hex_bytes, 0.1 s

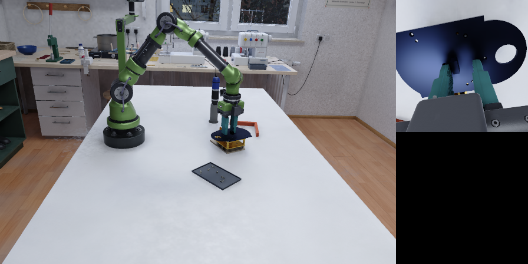R 145 492 1137, 0 100 0, -87 0 -49, 30. Camera 571, 2 41 91, 100 -4 0

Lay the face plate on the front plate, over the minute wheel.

8068007CD800800800AFA
